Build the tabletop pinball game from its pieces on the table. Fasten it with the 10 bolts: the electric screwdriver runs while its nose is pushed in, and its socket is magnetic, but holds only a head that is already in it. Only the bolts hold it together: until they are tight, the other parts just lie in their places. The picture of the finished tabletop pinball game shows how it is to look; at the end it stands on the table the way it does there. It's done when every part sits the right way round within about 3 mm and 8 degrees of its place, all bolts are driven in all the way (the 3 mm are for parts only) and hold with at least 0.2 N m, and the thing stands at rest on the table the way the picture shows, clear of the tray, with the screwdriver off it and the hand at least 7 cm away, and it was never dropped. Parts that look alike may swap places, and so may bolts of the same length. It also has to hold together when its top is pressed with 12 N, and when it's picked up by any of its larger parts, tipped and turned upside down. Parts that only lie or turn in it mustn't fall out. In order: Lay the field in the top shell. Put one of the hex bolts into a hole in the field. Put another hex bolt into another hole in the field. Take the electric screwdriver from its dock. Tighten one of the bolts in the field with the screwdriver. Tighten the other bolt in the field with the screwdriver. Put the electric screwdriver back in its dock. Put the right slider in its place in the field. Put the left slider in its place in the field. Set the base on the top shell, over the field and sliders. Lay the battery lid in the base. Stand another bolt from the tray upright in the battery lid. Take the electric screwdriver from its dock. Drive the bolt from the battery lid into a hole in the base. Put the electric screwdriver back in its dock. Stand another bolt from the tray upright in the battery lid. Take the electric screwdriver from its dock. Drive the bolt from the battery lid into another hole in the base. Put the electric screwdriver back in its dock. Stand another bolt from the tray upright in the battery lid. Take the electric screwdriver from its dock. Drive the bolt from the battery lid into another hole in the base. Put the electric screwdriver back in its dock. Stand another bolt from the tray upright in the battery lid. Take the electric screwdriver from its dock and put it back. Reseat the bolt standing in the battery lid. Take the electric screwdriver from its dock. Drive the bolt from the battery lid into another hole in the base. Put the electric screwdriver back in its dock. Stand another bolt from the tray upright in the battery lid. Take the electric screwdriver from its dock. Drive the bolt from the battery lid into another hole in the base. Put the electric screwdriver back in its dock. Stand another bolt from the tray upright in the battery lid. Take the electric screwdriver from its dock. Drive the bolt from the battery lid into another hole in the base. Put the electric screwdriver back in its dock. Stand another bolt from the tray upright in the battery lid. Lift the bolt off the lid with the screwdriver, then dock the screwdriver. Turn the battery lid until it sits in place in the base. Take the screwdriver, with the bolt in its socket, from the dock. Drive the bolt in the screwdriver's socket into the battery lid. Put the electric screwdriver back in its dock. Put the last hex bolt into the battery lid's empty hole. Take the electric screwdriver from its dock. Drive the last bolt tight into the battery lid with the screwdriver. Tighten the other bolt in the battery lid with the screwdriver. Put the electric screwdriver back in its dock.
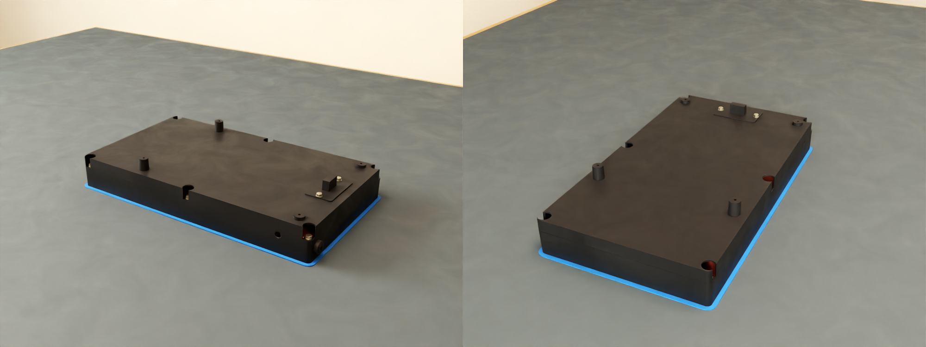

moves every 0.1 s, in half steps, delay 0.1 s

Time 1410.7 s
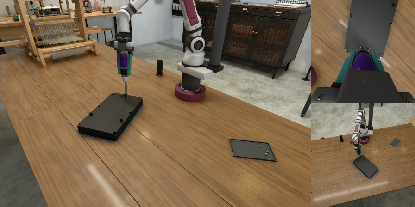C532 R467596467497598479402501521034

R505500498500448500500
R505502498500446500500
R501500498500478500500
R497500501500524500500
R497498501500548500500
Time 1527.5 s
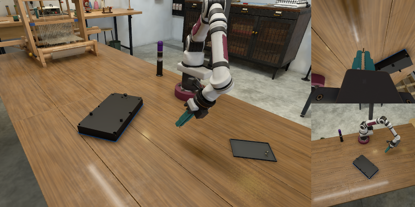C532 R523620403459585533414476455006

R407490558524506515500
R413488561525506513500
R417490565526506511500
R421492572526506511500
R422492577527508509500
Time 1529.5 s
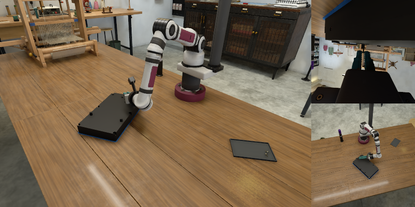C532 R467622468462532587408499460006

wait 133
R500502500
R502506501
R504510502
R504510502
R502508501
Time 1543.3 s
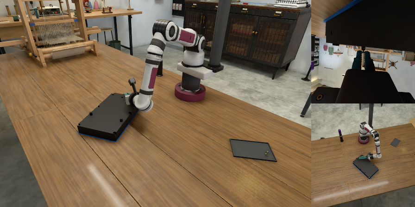C532 R467624469462532587408499460006

R500506500
R501504498
hold
hold
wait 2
R502500501
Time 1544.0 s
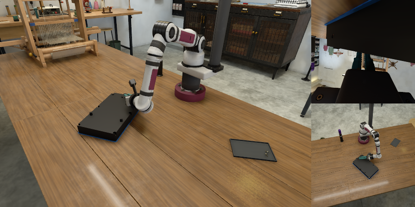C532 R468625468462532587408499460006

hold
R500498500
R498498499
hold
hold
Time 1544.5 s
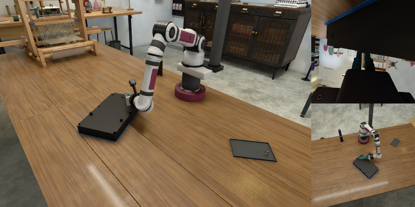C532 R468625468462532587408499460006

R500502500
hold
R500502500
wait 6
R499502502
hold
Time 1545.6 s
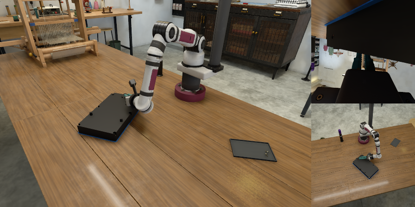C532 R468625468462532587408499460006

R499504502
hold
hold
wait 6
R500500500500500500515
R500500500500500500504
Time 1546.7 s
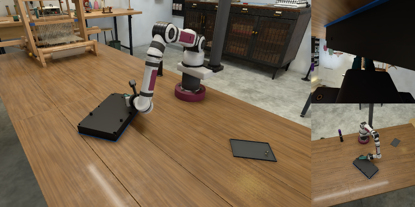C532 R468626469462532587408499460006

hold
hold
hold
hold
hold
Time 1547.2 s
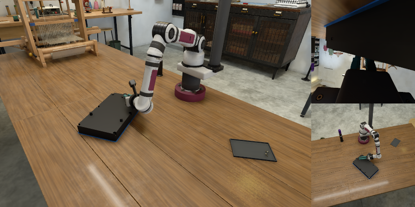C532 R468626469462532587408499460010

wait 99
R504494493
R508486484
R509470482
R506448488499502502540
R508450515491518504540
R514468552480540508540
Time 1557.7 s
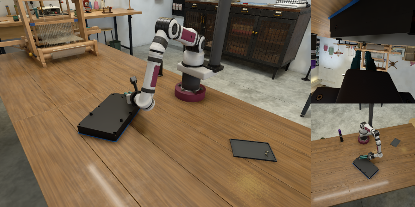C532 R469619466462533587408499460012

R520484575473554513529
R527490583471558517500
R532488582473558518500
R535484581475558519500
R539482578477558519500
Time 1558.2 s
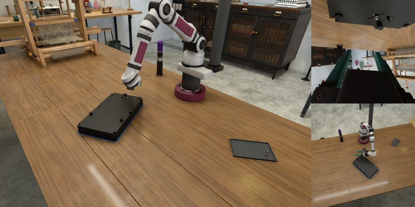C532 R475613485497551586402483507056

R542482576476558521500
R544484572476558524500
R543484569480558526500
R544484568483558525500
R546482564483558525500
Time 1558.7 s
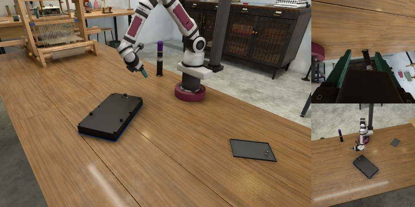C532 R487609505525572565426472561056

R547480562484558528500
R546478560485558528500
R547476558488558528500
R548474556490558529500
R546474555493558530500
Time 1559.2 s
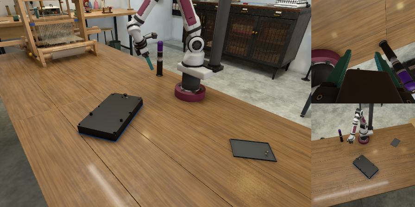C532 R500603522531588535477472593056

R543474551495558531500
R539474551496556529500
R534474556498556530500
R529472558500558531500
R525470560502558530500
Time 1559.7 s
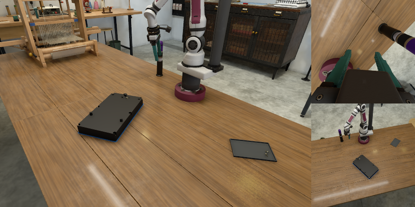C532 R512597536515598515535481592056

R523472566503558529500
R520474571505558530500
R513486572506552528500
R505502574507542522500
R493522566507528513500
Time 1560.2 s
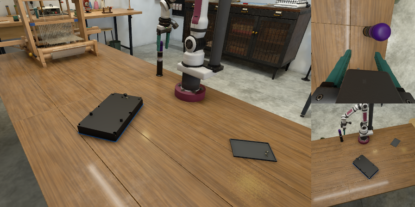C532 R517590553493599513580498560056

R484540553
R483546538504502502500
R487544525
R491538518
R493534514
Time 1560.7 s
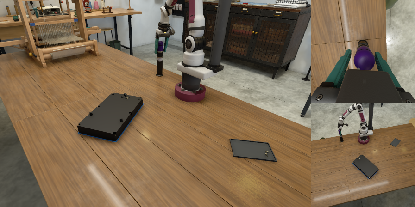C532 R514600566489598517587501550056

R496524512
R499510506500500500460
R499500502500500500460
R500500500502500501460
R500500500502500501460
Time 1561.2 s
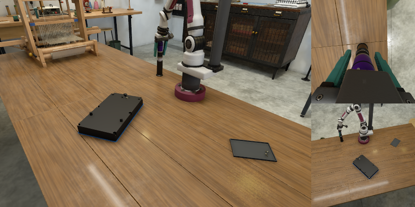C532 R513605568489598517587501550054

R500500500500500500461
hold
hold
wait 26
R500498500
R503486499
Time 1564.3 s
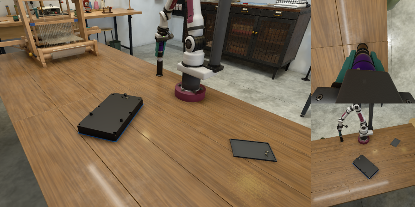C532 R513605568488598517587502550034

R504470497
R504446497
R503428499
R500420500
R497418501
